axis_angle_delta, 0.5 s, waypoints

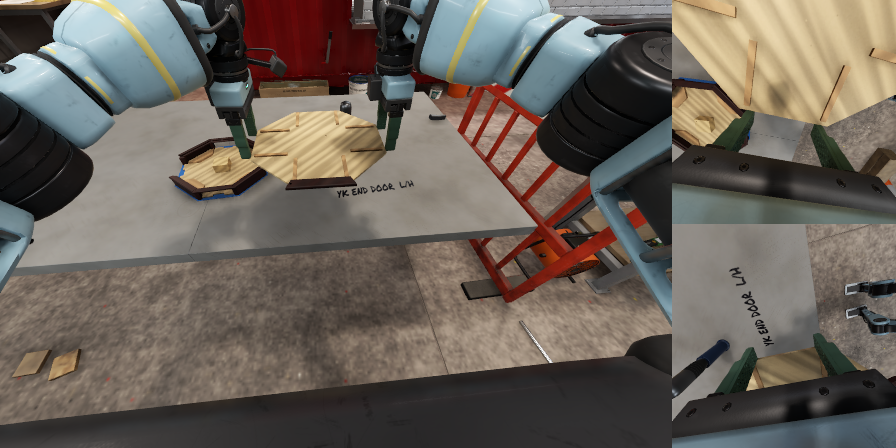R 660 -159 252, 0 -4 -100, -100 1 0, 79. L 661 141 250, 0 4 -100, -100 0 1, 79. Base. Head -5 51. Camera 202 -7 512, 63 -6 -78, -9 -100 0

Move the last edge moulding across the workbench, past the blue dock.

right position: -1.5 -1.6 -7.5; rotation: 0.39 0.06 0.92 6.0; gripper: 7.9
left position: -4.3 -4.3 -7.5; rotation: -0.39 -0.01 0.92 6.0; gripper: 7.9
